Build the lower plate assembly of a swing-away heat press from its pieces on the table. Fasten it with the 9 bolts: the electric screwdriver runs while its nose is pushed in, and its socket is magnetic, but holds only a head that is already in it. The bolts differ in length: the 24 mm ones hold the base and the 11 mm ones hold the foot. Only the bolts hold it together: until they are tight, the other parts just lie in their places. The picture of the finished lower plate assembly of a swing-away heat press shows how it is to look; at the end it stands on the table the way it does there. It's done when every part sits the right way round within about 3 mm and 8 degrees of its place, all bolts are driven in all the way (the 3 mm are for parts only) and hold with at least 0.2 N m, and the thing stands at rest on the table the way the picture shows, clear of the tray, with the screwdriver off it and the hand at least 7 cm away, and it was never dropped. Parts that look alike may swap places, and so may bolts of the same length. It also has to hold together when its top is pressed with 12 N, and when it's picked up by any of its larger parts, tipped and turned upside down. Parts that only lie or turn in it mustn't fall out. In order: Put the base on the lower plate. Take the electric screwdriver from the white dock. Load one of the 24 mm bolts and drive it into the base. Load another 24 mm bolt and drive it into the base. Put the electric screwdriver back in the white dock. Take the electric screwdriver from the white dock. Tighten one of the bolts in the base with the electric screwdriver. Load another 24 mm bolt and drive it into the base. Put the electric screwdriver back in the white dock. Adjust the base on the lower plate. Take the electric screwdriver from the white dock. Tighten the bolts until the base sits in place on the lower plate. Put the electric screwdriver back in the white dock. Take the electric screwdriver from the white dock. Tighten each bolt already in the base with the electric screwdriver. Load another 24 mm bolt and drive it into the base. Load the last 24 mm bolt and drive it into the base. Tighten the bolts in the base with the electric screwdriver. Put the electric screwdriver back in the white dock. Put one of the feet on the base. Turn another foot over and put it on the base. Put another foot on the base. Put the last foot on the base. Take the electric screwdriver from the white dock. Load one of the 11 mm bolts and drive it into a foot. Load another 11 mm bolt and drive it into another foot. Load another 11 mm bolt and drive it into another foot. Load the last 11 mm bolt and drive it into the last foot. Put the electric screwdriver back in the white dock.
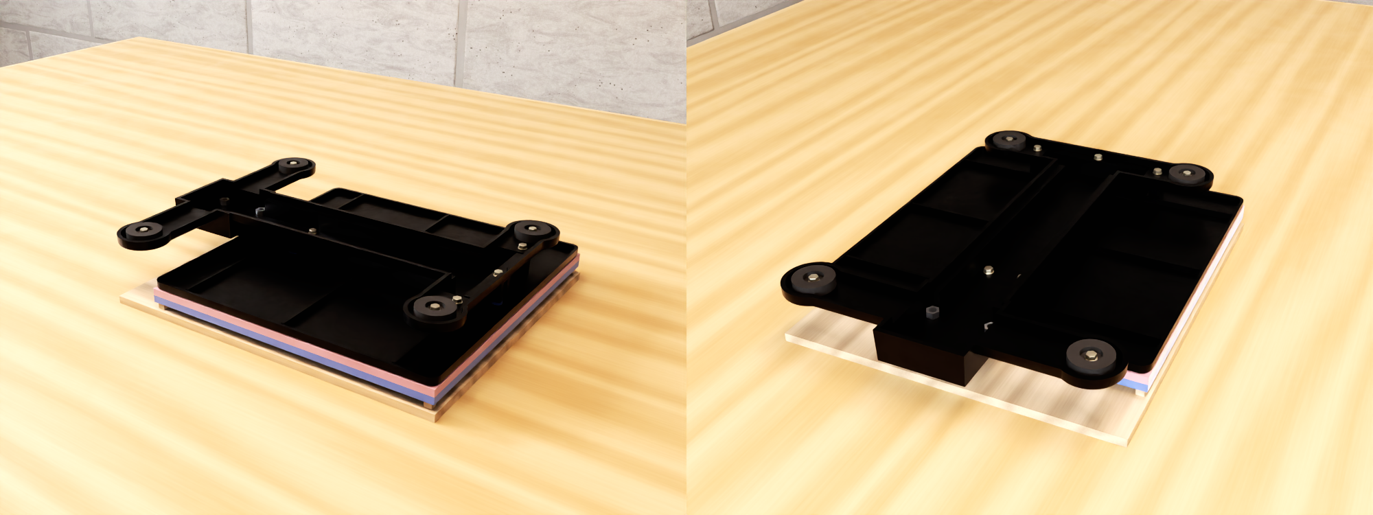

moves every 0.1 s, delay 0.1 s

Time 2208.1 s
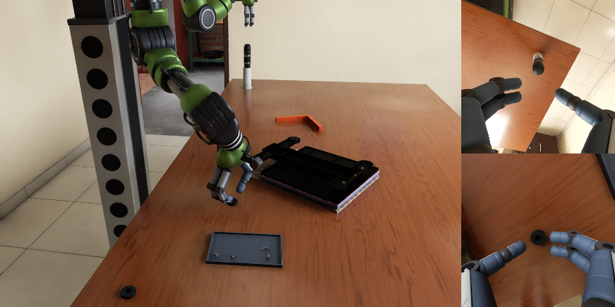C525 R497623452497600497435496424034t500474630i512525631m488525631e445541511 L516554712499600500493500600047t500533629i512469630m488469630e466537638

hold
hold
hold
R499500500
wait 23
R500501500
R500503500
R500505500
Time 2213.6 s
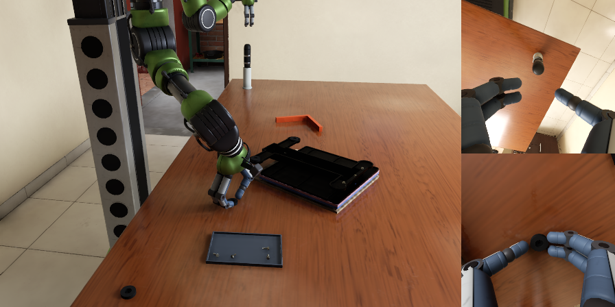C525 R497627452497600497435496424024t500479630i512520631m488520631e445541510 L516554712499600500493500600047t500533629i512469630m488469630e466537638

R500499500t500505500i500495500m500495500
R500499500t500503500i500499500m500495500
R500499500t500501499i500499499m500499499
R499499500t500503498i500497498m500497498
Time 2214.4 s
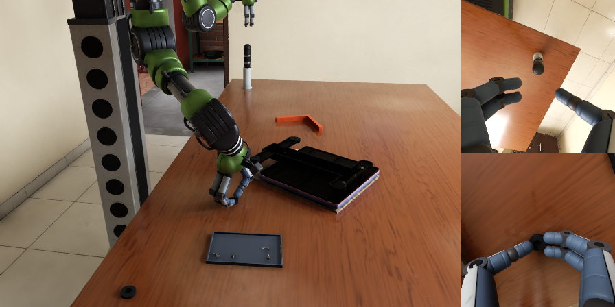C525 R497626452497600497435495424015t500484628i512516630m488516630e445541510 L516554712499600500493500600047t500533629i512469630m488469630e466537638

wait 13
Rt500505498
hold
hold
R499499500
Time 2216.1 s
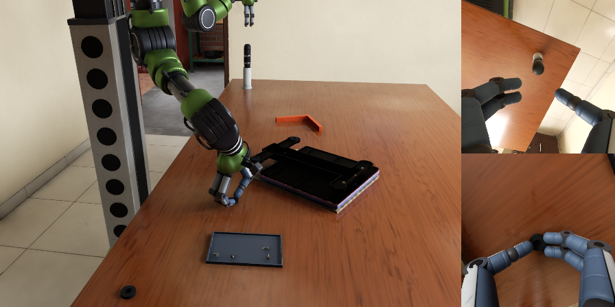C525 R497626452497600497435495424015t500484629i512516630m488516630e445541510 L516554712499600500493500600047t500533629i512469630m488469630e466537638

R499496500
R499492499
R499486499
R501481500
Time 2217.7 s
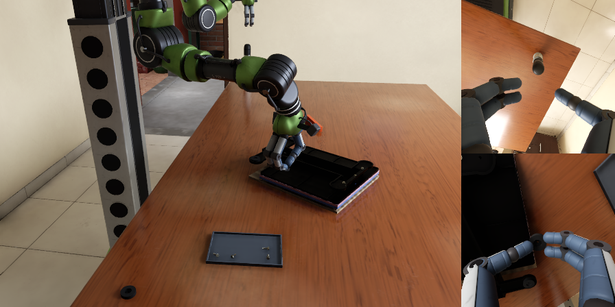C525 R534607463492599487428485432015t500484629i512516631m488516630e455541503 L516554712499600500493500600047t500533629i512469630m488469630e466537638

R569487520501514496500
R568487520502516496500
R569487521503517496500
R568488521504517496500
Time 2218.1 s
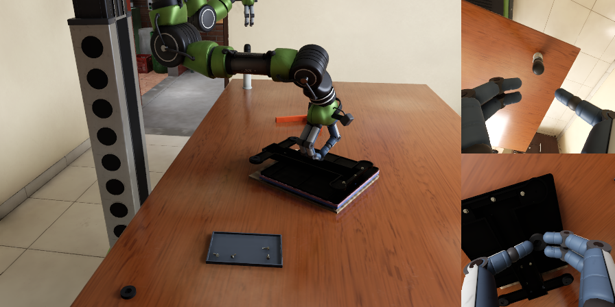C525 R556604469493599489418488444014t500484629i512516631m488516630e468539499 L516554712499600500493500600047t500533629i512469630m488469630e466537638

R565490520505517496500
R559493518505516497500
R549499515505514498500
R538505512504511498500
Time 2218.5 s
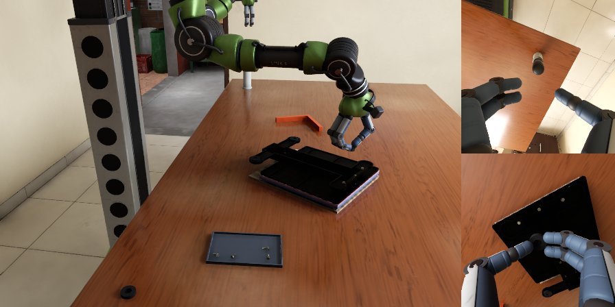C525 R574601475494600494410492458014t500484629i512516631m488516630e479535497 L516554712499600500493500600047t500533629i512469630m488469630e466537638

R525510508
R514512504502504499500
R506511502501502499500
R502509500
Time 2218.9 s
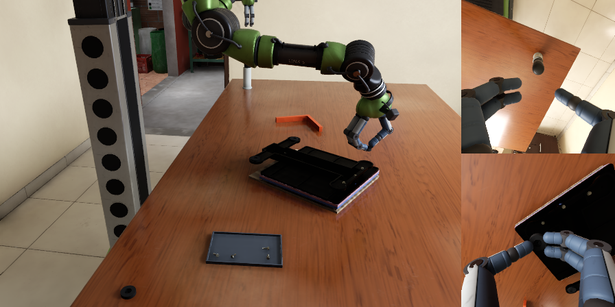C525 R584604478495600498406495467014t500484629i512516631m488516630e489531496 L516554712499600500493500600047t500533629i512469630m488469630e466537638

hold
hold
hold
hold
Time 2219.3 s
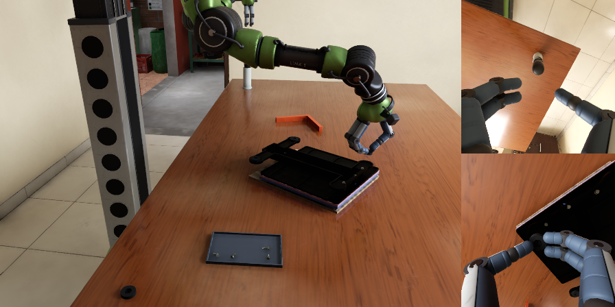C525 R585606478495600498406495467014t500484629i512516631m488516630e489530496 L516554712499600500493500600047t500533629i512469630m488469630e466537638

Rt500505497
hold
hold
hold
hold
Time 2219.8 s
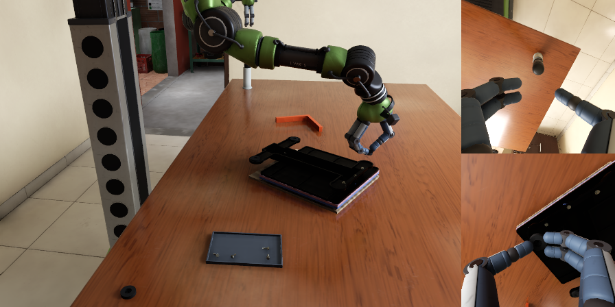C525 R585606478496600498406495467014t500484628i512516631m488516631e489530496 L516554712499600500493500600047t500533629i512469630m488469630e466537638

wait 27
Ri500495497
hold
hold
hold
R499500500
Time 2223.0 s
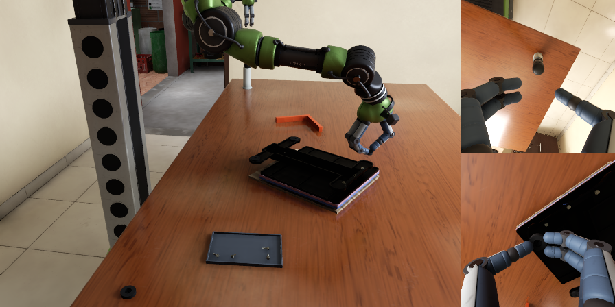C525 R585606478496600498406495467014t500484628i512516630m488516631e489530496 L516554712499600500493500600047t500533629i512469630m488469630e466537638

R499502500
R499504500
R499506500
R499507499
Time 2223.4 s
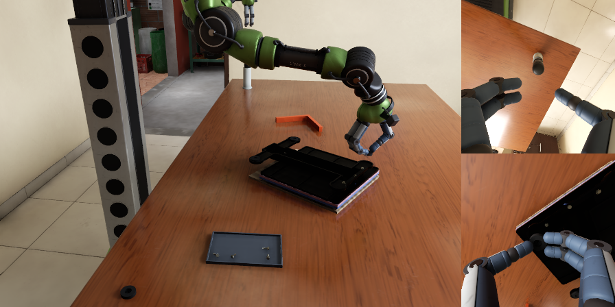C525 R585607478496600498406495468014t500484628i512516630m488516631e490530496 L516554712499600500493500600047t500533629i512469630m488469630e466537638

R499508499
R499507499
R499507499
R499507500
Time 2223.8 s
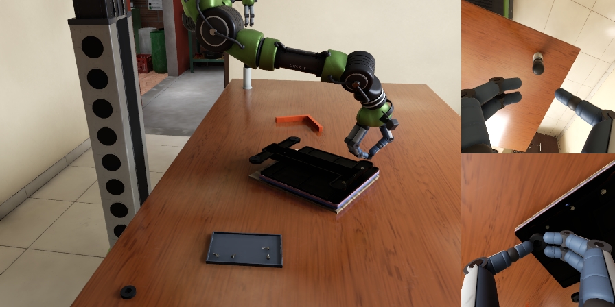C525 R585610478495600498406495467014t500484628i512516630m488516631e490530495 L516554712499600500493500600047t500533629i512469630m488469630e466537638

R499507500
R499507500
R499507500
R499506500
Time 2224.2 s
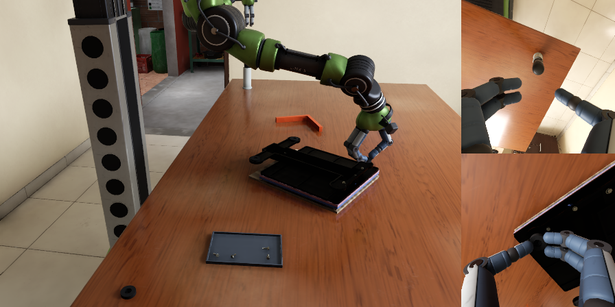C525 R585612478495600498406495467014t500484628i512516630m488516631e491529495 L516554712499600500493500600047t500533629i512469630m488469630e466537638

R499505500
R499504500
R499503500
hold
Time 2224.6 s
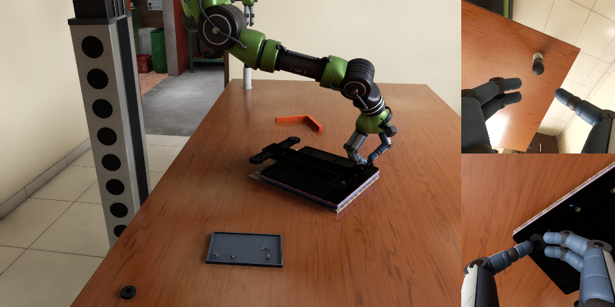C525 R585614478495600498406495467014t500484628i512516630m488516631e492529495 L516554712499600500493500600047t500533629i512469630m488469630e466537638

R499502500
R499502499
R499502499
hold
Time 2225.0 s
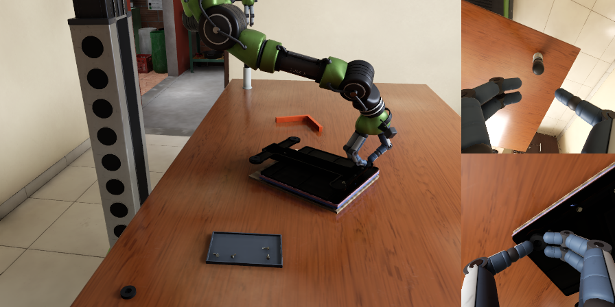C525 R585615478495600498406495467014t500484628i512516630m488516631e492529495 L516554712499600500493500600047t500533629i512469630m488469630e466537638

R499499500
Rt500504498
hold
hold
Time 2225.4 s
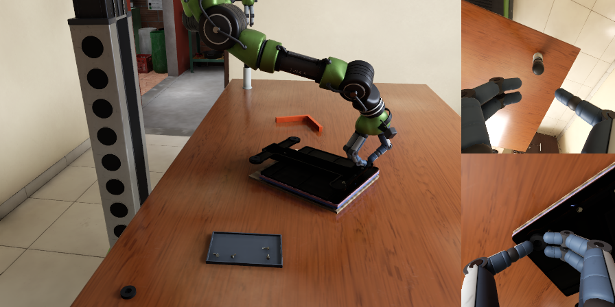C525 R585615478496600498406495467014t500484628i512516630m488516631e492529495 L516554712499600500493500600047t500533629i512469630m488469630e466537638

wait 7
Ri500496498
R499499499t500502499i500498499m500499500
Rt500499500i500501500m500501500
Rt500498500i500502500m500502500
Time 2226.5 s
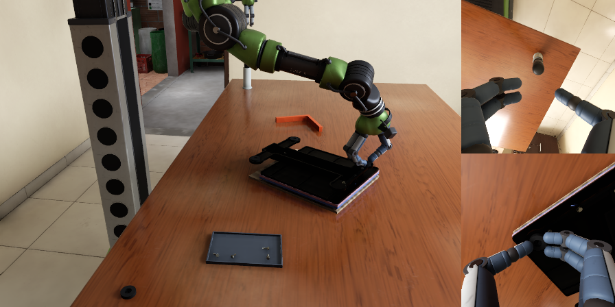C525 R585615478496600498406495467015t500484628i512516630m488516631e492529495 L516554712499600500493500600047t500533629i512469630m488469630e466537638

R499498499t500497500i500503500m500503500
Rt500497500m500503500
Rt500499500i500501500m500501500
R499499500t500496501i500503500m500503500
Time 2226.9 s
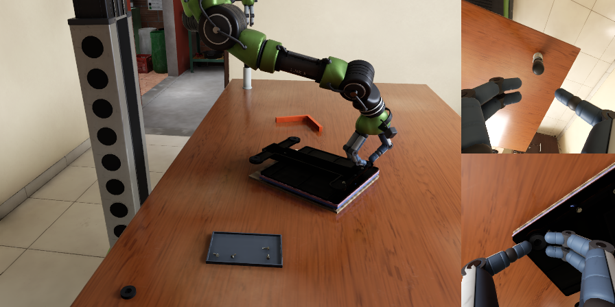C525 R585614478496600498406495467020t500481629i512519630m488519631e492529495 L516554712499600500493500600047t500533629i512469630m488469630e466537638

R499498500t500498501i500501500m500501500
R499496500t500494501i500505500m500505500
R499492500t500498500i500501500m500501500
R499487500t500495500i500504500m500504500
R499482500t500497500i500503500m500503500
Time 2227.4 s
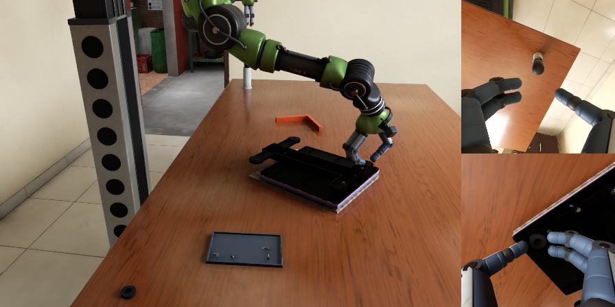C525 R585613478496600498406495467028t500477629i512522630m488522631e491529495 L516554712499600500493500600047t500533629i512469630m488469630e466537638

R499479500
R499477500
R499481500
R499487500
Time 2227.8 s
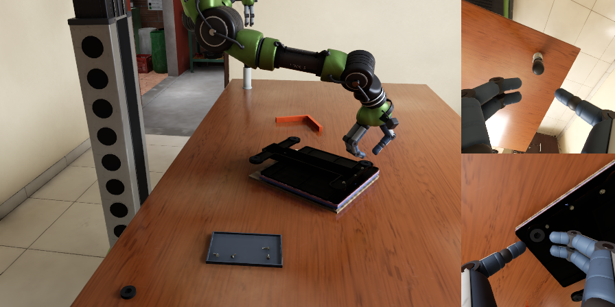C525 R585608478496600498406495467034t500474629i512525631m488525631e490530495 L516554712499600500493500600047t500533629i512469630m488469630e466537638

hold
hold
hold
R499499499
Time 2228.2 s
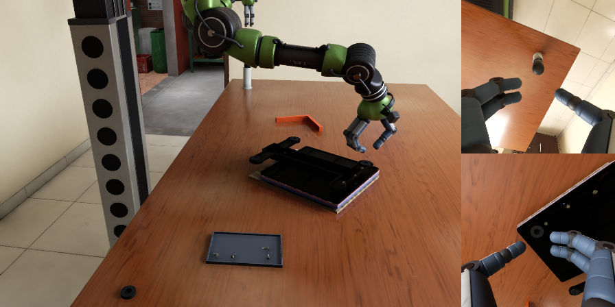C525 R585605478496600498406495467034t500474629i512525631m488525631e489531496 L516554712499600500493500600047t500533629i512469630m488469630e466537638

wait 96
R499497500
R499494500
R497489498
R494486496500501499500
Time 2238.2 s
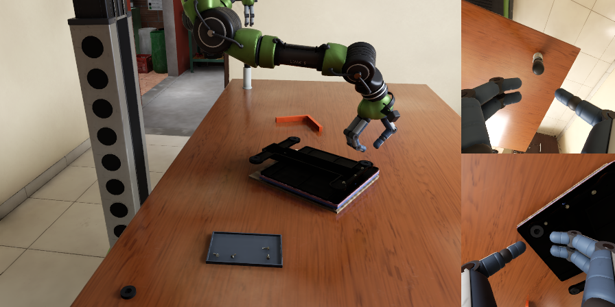C525 R585603478496600498406495467034t500474629i512525631m488525631e489531496 L516554712499600500493500600047t500533629i512469630m488469630e466537638

R486484490499503499500
R478484485499506498500
R467487477499509497500
R457493470499511496500
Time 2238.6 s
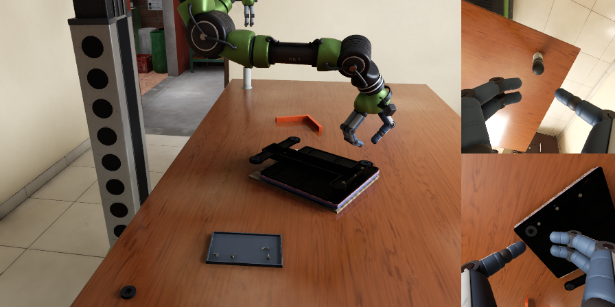C525 R580599474497600497404497472034t500474629i512525631m488525631e482534496 L516554712499600500493500600047t500533629i512469630m488469630e466537638

R448498465499514496500
R443501461499515497500
R441502459499517498500
R440503458499517498500
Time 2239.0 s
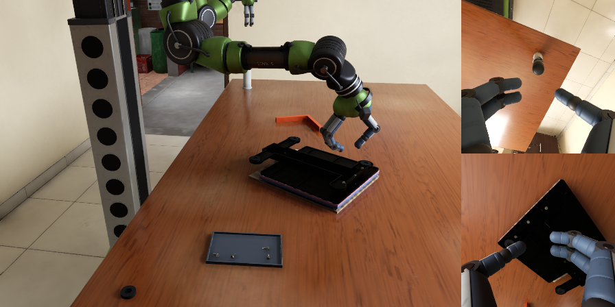C525 R563598463501600497401501487034t500474629i512525631m488525631e467539498 L516554712500600500493500600047t500533629i512469630m488469630e466537638

R440504458499518499500
R441504458499519499500
R441504458499520500500
R441503458499520500500
